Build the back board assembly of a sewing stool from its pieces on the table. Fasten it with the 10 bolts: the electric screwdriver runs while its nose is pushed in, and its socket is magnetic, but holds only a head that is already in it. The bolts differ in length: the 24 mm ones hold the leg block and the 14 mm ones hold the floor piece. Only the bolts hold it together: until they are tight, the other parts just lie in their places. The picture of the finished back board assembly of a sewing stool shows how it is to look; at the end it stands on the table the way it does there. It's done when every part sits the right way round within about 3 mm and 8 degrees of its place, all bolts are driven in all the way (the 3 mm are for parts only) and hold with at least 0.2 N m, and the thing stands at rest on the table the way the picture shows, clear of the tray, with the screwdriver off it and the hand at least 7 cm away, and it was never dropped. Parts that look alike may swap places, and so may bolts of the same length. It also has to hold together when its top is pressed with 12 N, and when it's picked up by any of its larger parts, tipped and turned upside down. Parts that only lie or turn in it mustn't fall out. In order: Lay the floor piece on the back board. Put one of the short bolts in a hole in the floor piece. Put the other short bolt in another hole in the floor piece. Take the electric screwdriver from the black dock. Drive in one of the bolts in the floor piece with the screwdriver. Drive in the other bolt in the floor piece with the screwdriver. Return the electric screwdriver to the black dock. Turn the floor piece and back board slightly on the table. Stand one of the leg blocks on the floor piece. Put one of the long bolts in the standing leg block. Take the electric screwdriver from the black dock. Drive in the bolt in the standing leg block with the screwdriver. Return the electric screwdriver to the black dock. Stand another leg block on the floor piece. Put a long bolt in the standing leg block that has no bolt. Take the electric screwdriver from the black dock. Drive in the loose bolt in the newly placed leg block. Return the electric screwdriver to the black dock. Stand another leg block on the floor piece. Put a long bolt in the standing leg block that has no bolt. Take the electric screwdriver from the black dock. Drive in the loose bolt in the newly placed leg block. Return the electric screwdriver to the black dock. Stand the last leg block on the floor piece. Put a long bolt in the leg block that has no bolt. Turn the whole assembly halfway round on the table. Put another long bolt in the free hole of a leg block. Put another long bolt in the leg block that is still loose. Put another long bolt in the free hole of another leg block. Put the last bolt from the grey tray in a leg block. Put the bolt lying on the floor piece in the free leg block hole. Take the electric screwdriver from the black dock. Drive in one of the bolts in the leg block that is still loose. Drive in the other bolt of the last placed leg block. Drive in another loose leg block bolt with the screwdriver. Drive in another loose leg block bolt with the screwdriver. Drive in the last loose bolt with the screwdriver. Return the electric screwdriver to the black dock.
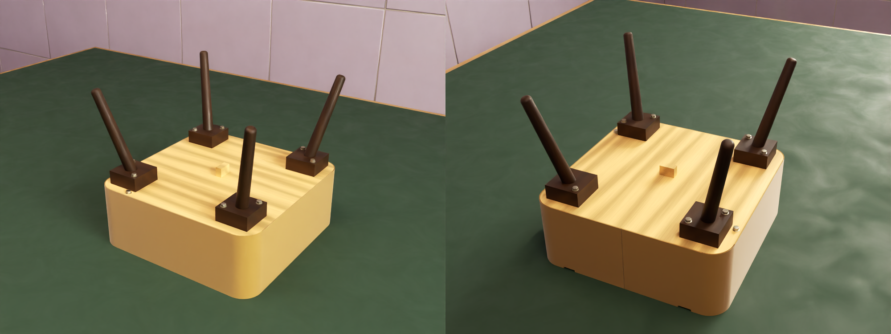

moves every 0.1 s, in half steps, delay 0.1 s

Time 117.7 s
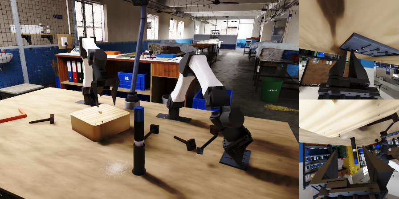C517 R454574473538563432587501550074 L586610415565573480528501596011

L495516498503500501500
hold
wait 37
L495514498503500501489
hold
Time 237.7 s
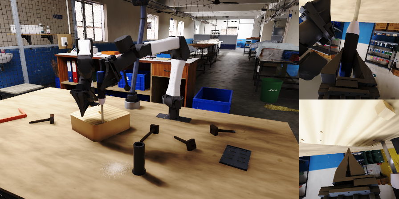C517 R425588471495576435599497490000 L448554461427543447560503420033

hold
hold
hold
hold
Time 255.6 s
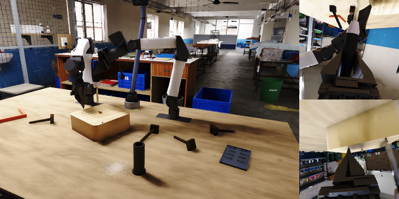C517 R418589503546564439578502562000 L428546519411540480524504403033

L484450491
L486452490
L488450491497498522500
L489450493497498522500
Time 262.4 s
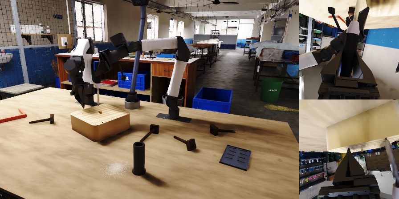C517 R418589503546565439578502562000 L430548519411540480524504403033

L482468502500500513500
L481464494498498513500
L481466490
L485468486496498512500
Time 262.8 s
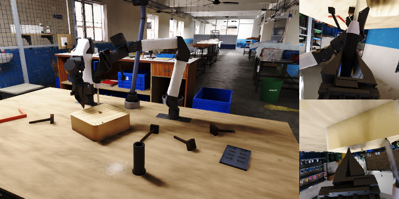C517 R418589503546565439578502562000 L429548519411540479524504403033

L491472486495498510500
L497478486496498508500
L502484489498498505500
L507488491497500503500
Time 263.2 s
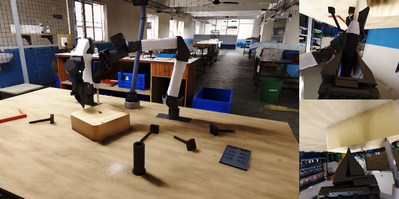C517 R418589503546565439578502562000 L429548519411540479524504403033

L508490497499500503500
L508490504501500504500
L503488509502500506500
L497484510503500508500
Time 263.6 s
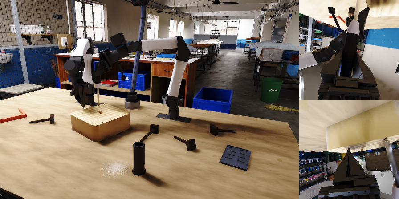C517 R418589503546565439578502562000 L430548519411540480523504403033

L491478510501500510500
L486470509500500513500
L482466502501498515500
L480464492499498515500
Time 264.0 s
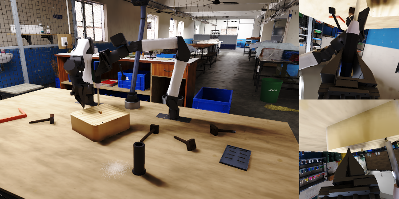C517 R418589503546565439578502562000 L430548520410540480524504403033

L480466486496498514500
L484468484496498512500
L492474484497498510500
L501480485498498505500
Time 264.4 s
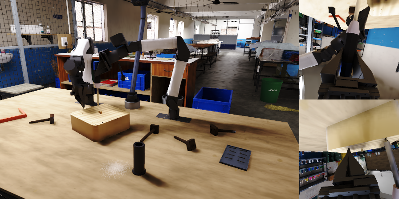C517 R418589503546565439578502562000 L429548519410539479524503403033

L505486490497498503500
L508488497499498503500
L506488504501500504500
L503486508502500506500
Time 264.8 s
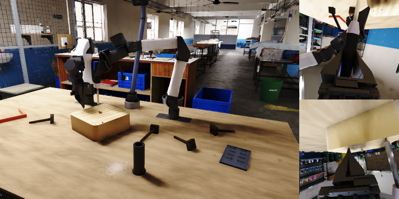C517 R418589503546565439578502562000 L429548519410540480523504403033

L498480505
L493478498499498509500
L490476497
L489474498499498509500
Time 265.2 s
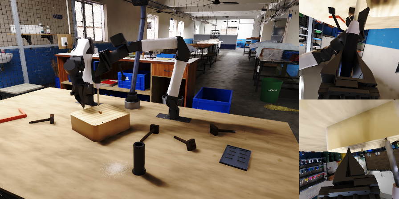C517 R418589503546565439578502562000 L429549519411540480524504403033

L489474500
hold
hold
hold
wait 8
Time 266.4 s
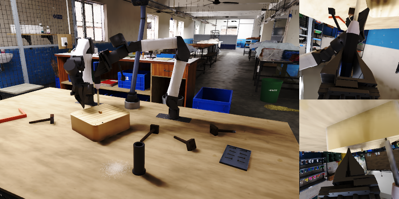C517 R418589503546565439578502562000 L429549519411540480524504403033

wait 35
L497484497498498505500
L508518497498498494500
L520550497500498481500
L533578497499500468500
L549604500500500458500
L568630501500500445500
L587656499499500432500
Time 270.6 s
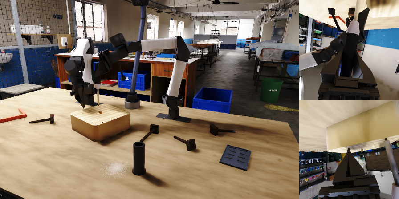C517 R418589503546565439578502562000 L429550520411541480523504403033

L604678501500500422500
L615690502500500415500
L616690499499500413500
L614690500
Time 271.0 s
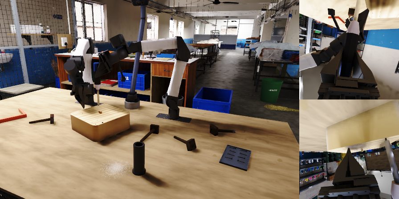C517 R418589503546565439578502562000 L430551520411542480523503403033

hold
hold
hold
hold
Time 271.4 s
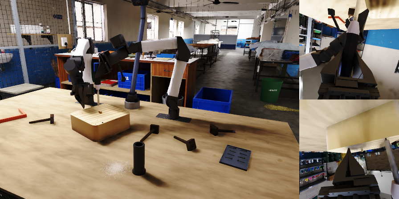C517 R418589503546565439578502562000 L430552520411542480523503403033

hold
hold
hold
hold
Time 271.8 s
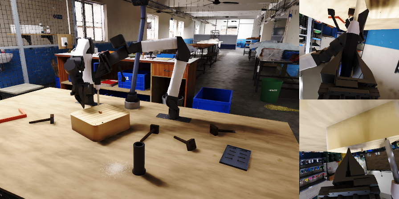C517 R418589503546565439578502562000 L430552520411542480523503403033

hold
L615690502
hold
hold
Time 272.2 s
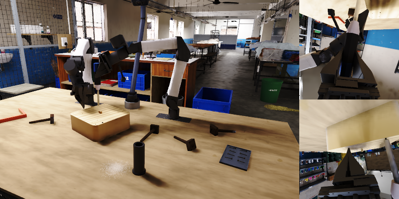C517 R418589503546565439578502562000 L430552520411542480524504403033

hold
hold
hold
hold
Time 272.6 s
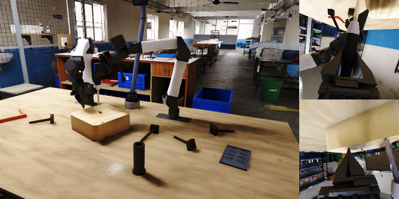C517 R418589503546565439578502562000 L430552520411542480524504403033

hold
hold
hold
hold
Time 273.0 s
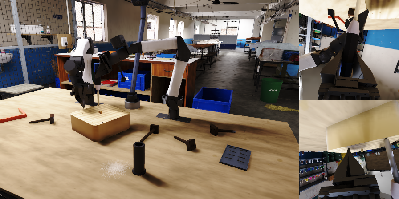C517 R418589503546565439578502562000 L430552520411542480524504403033

hold
hold
L615688502
hold
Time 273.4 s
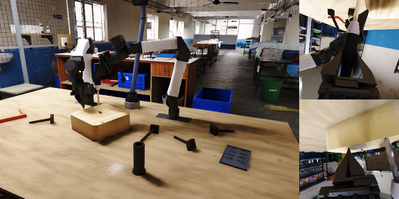C517 R418589503546565439578502562000 L430552520411542480524504403033

L615688502
hold
hold
hold
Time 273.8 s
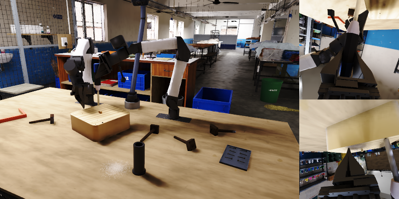C517 R418589503546565439578502562000 L430552520411542480524504403033

L615688502
hold
hold
hold
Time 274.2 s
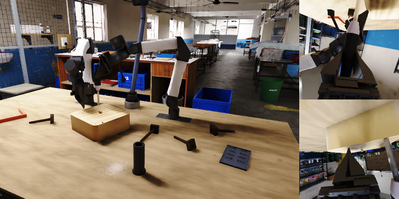C517 R418589503546565439578502562000 L430553520411542480524504403033

hold
L615688502
hold
hold
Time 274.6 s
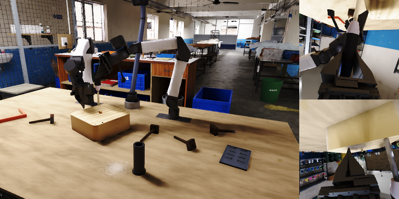C517 R418589503546565439578502562000 L430553520411542480524504403033

hold
hold
hold
hold
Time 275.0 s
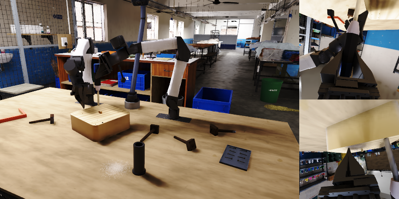C517 R418589503546565439578502562000 L430552520411541479525504403033

hold
L609680502498504416500
L596662502499504424500
L582642503498504433500
L569620503498504441500
L556600502497502450500
L544582504498504458500
L534568501497502467500
L523548500498502477500
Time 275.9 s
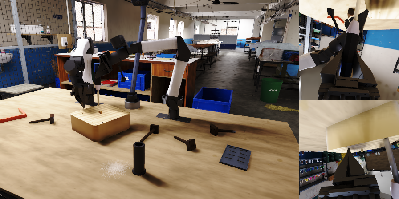C517 R418589503546565439578502562000 L430551519411540479525505403033

L513526500497502486500
L503504503496502495500
L494482500497502503500
L487460498498500513500
L483446500498500520500
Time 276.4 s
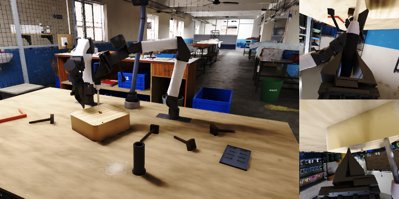C517 R418589503546565439578502562000 L429550519411540479525505403033

L483444500
L483444500497502520500
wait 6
R502502499 L483442500
R502496499 L480436498497500522500
R503504503502500499500 L480434498498500524500
R501520508506500500500
R498536518513502502500
R496548531520502503500
R491556541525504506500 L480426498497500527500
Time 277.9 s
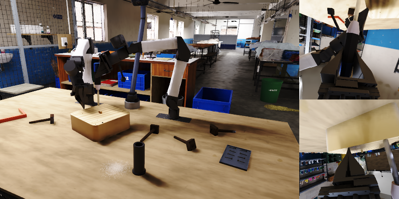C517 R418590504546566440578501562000 L429550519411539479525505403033

R489566553532504506500 L480408498499500532500
R488570557534504507500 L478396497498498537500
L478386497499498540500
R488570557 L479378495
L480376498
L480372498
L479378495
L482390498499498534500
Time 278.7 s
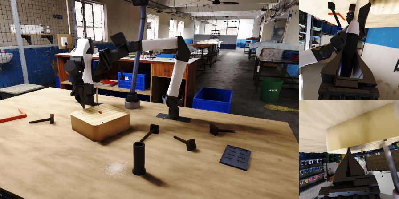C517 R418590504546566440578501562000 L429545519409537478525506403033

L485396501
L489402498
L489408498
hold
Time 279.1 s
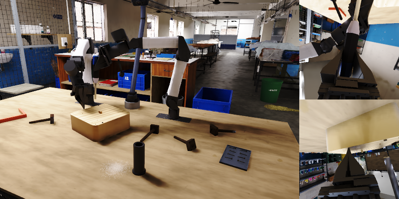C517 R418590504546566440578501562000 L428540519408534478525506403033

L487422498
hold
hold
hold
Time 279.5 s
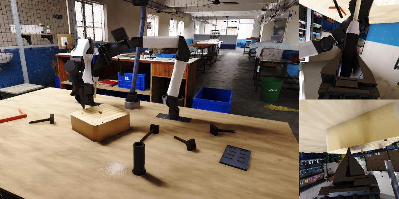C517 R418590504546566440578501562000 L428539519408534478525506403033

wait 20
R487552547527504505500 L494418502
R486526533518504504500 L504402505502496529500
R489502523511502502500 L515382507502492529500
R490480514503500501500 L527366505502490529500
R490468508497500499500 L530360487499486528500
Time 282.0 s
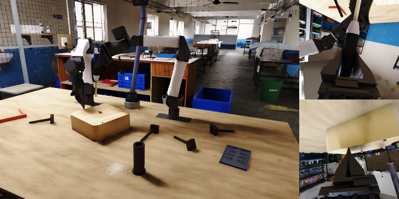C517 R418590504546566441579501562000 L430537520409534477527507404033

R490462508 L526368459499480528500
R491464505494500500500 L517382435499478526500
R494470502 L508398410498478524500
R498480501 L502416391495476523500
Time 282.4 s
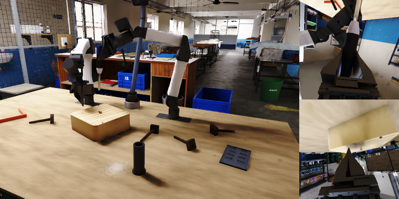C517 R416586506546566440579501561000 L435525513412534468536505407033

L501430383494476519500
R497486499 L507438383493476517500
L514434383493476517500
L521432384492476520500
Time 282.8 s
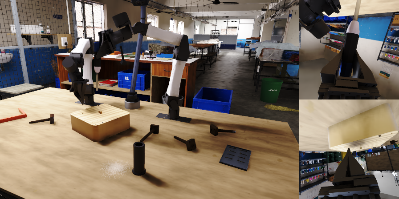C517 R416585506546566440579501561000 L437524495417535456548504413033

L524430388490476520500
L531430389488478519500
L536430392487478517500
L542432392487478517500
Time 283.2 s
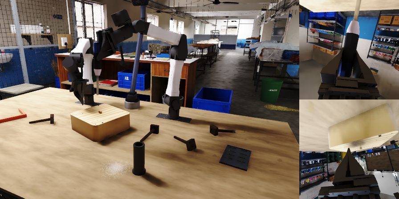C517 R416585506545566440579501561000 L443523475426537444561503421033

L546434397485478518500
L546432395483480517500
L544428389481480517500
L542430383481478517500
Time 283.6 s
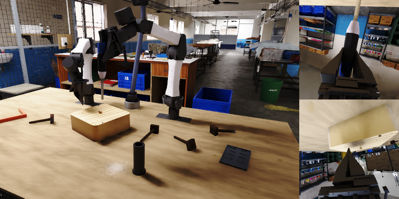C517 R416585506545566440579501561000 L453523454436538433573502431033

L543442383481478517500
L547450386480480516500
L549450392479480514500
L552448395477482514500
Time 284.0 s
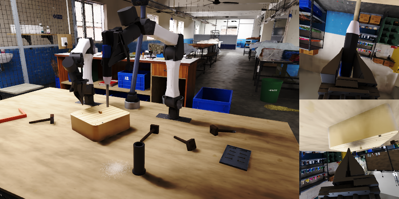C517 R416585506545566440579501561000 L461525436445539426581501441033

L556444395476482515500
L563446397475482513500
L568448398474480511500
L569450401476482511500
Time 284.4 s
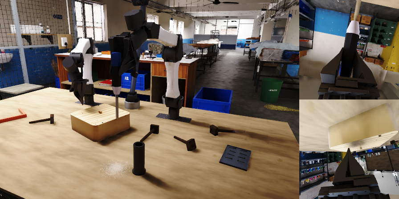C517 R416585506545566440579501561000 L473530420455540420588501452033

L567450406476482511500
L560454417475486509500
L549462434475490509500
L535454454474494509500
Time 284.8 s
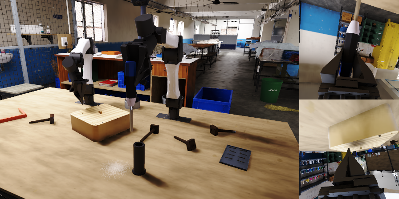C517 R416585506545566440579501561000 L486535405466541415593500463033

L519444476471496508500
L508442487
L506440492
hold
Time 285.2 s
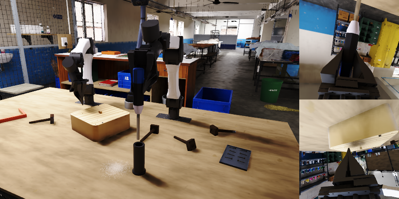C517 R416585506545566440579501561000 L491540401469541414594499466033

hold
L501412491
hold
hold
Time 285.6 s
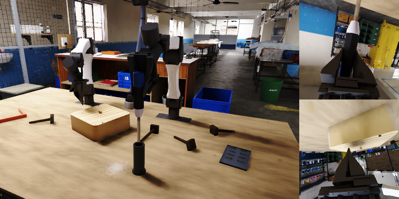C517 R416585506545566440579501561000 L491541401469541414594499466033

hold
L500412494
hold
hold
hold
hold
hold
hold
hold
R499488498
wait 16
L502414493
L500418494
L501422496
L501424496472502510500
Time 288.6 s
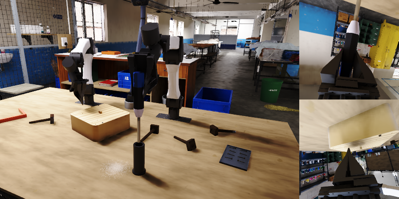C517 R416585506545566440579501561000 L491542401469541414594499466033

L499428496
L499430496
L500432494
L501434491
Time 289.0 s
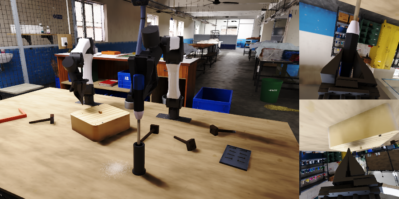C517 R416585506545566440579501561000 L491544402469541414594500466033

L499440492
L499446492
L499452490
L500454487
